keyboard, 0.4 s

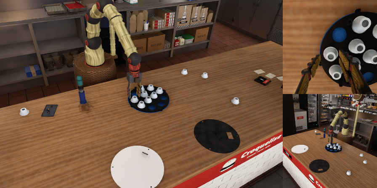R -20 919 1193, 0 100 0, 89 0 46, 57. Base. Camera 988, 2 61 79, 100 -3 0

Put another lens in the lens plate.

> a35 r74 s8 e1 z11
